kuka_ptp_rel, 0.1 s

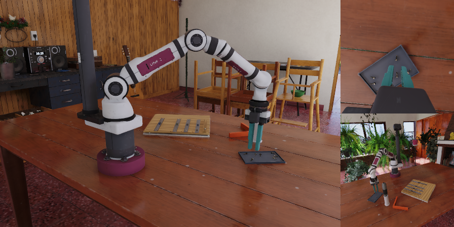R joints 45 55 71 -22 67 118, 337 -357 52, -9 0 -100, -2 100 0, 16. Camera -596 -710 457, 75 60 -28, 63 -78 -1

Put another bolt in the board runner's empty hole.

PTP_REL {A1 -0.05, A2 0.19, A3 -0.17, A4 -0.18, A5 -0.05, A6 0.24}
